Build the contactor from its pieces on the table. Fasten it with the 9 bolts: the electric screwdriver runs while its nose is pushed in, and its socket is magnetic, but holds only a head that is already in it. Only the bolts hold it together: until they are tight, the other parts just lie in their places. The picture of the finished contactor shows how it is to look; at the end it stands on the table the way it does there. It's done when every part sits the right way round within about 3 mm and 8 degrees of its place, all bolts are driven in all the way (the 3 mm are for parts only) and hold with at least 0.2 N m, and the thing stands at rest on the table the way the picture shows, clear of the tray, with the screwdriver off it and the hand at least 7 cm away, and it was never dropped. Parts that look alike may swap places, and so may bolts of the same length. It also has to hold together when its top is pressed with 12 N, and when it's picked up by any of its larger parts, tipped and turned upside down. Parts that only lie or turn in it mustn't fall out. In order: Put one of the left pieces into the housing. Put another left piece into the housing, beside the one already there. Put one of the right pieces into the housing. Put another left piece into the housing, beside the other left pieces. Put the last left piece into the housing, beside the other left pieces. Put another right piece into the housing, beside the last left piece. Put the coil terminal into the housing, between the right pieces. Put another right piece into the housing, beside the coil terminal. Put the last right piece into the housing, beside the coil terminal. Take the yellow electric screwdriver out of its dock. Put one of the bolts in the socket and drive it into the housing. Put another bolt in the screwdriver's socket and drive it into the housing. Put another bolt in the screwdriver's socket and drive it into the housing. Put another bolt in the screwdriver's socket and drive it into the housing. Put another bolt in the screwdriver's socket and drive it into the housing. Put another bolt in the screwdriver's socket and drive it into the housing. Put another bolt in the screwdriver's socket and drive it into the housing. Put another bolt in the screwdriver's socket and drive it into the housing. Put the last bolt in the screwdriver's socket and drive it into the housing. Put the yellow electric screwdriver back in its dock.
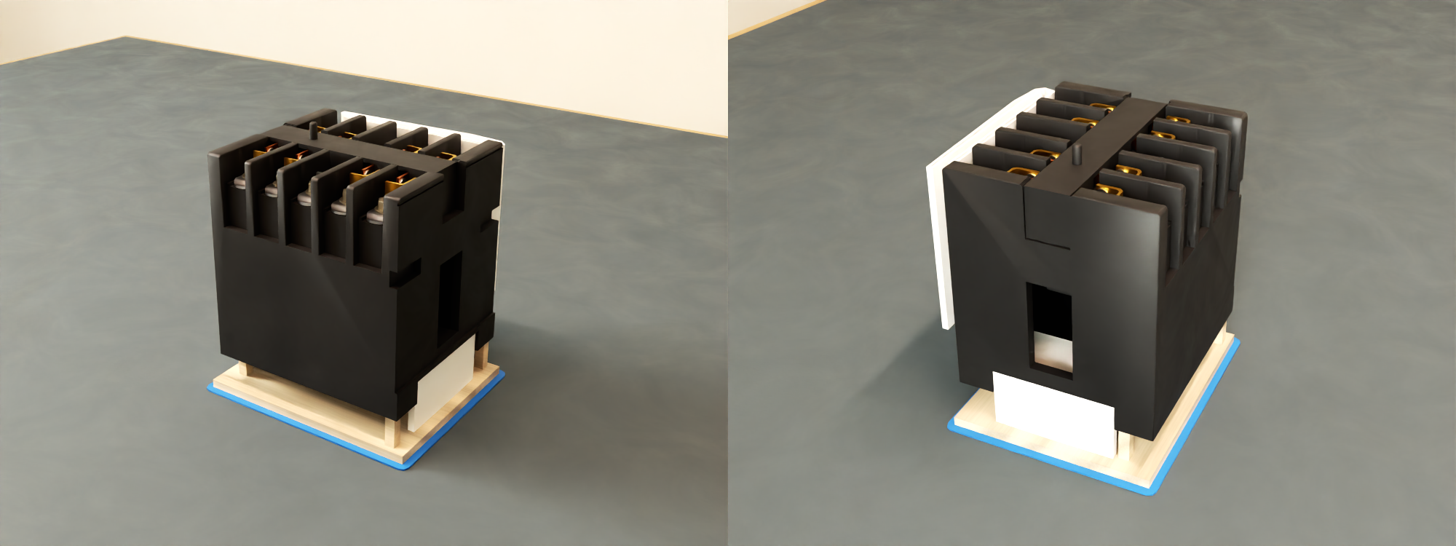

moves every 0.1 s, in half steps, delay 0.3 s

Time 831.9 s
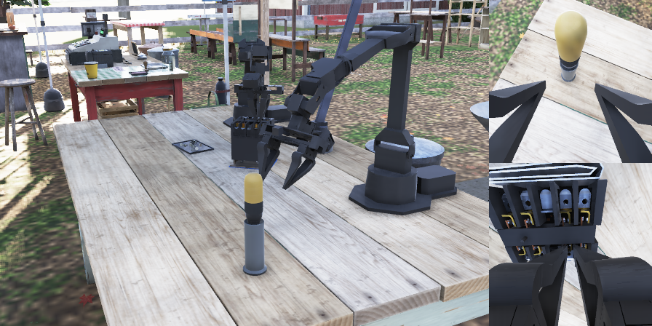C518 R511593640500599485596495471008 L518589490464585463425497566061

hold
R501460496
R502462493
R502460493
R502456493494498500500
R501454496
R501456497
hold
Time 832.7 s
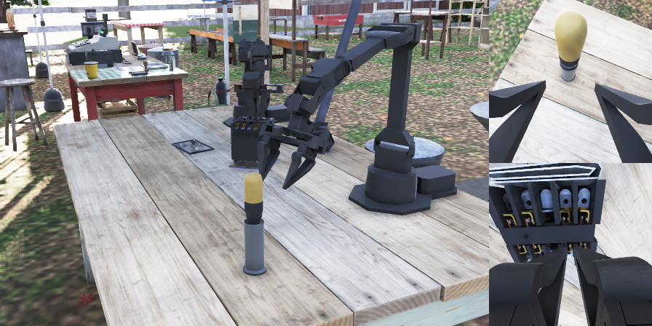C518 R511591640500599484596495471008 L518589490464585463425497566061

hold
hold
hold
hold
hold
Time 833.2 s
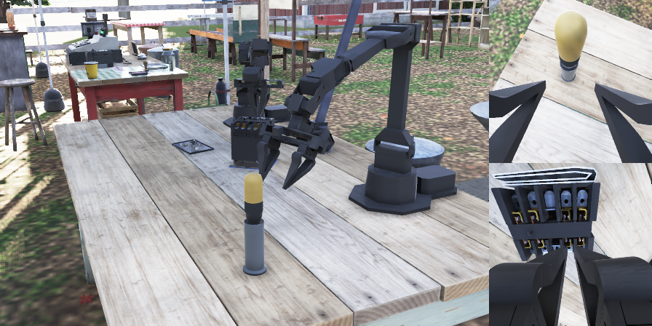C518 R511588640500599485596495471008 L518589490464585463425497566061

hold
hold
hold
hold
hold
hold
hold
hold
R501478496
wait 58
L493484492
L487486485496498506500
L477492476
L467496465
L459498455
L456502450495498504500
L457502449
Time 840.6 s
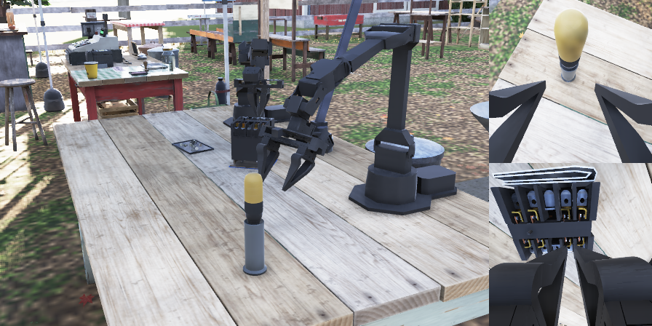C518 R511588640500599484596495471008 L517590488464586463425497566061

L460500450
L464494457
L468490462
L475484468
L478482474
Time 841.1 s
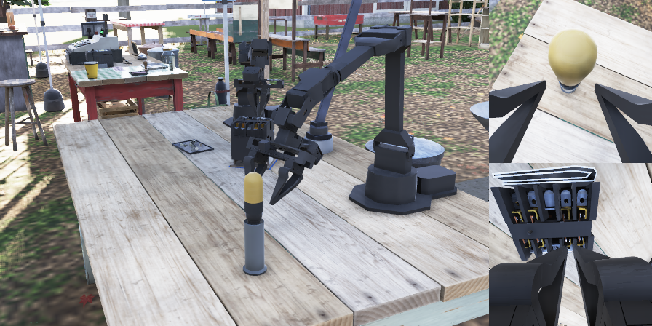C518 R511588640500599484596495471008 L510594481465586463425497566061

hold
hold
hold
hold
hold
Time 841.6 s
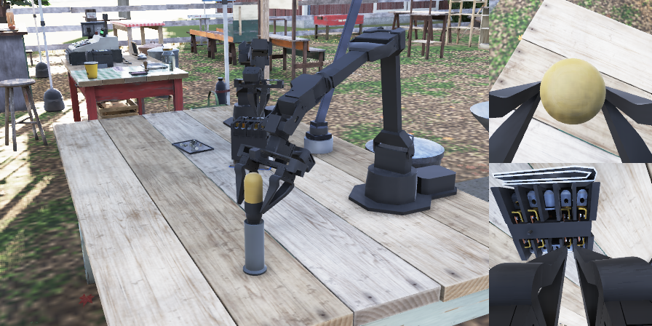C518 R511588640500599484596495471008 L507596478465586462425498566061

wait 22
L494478489496498506463
hold
L495478491
hold
hold
hold
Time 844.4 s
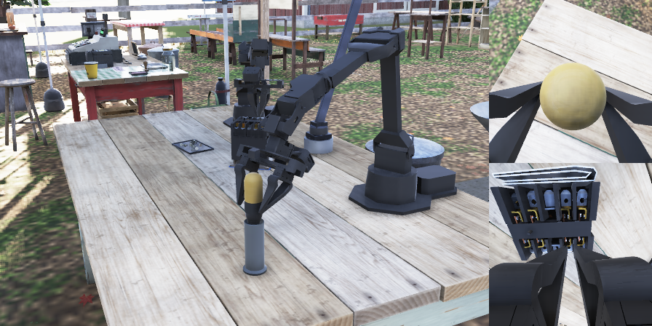C518 R511588640500599484596495471008 L506596477464585462424497565048

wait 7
L496472493
L493452492492500509500
L493432492491498510500
L493412492489498512500
L493390492
L493368492
L495354491
